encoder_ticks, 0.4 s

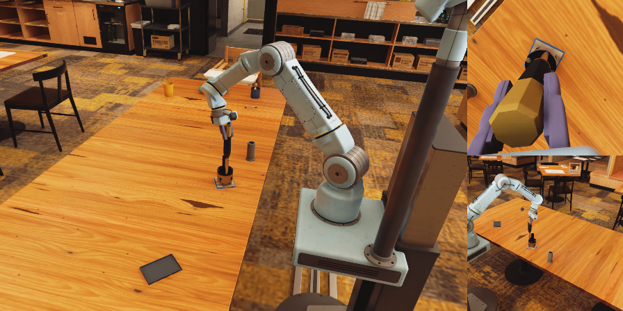R joints 27 42 -2 88 -24 86 -25, 505 -235 253, -32 17 -93, 48 88 -1, 30. Torso joints 576. Base. Camera 219 992 881, 17 -85 -49, -97 -22 4
2351,2521,2029,3044,1775,3022,1764,30,576,0,0,2048

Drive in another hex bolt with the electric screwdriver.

2350,2527,2030,3044,1778,3021,1763,20,575,0,0,2048
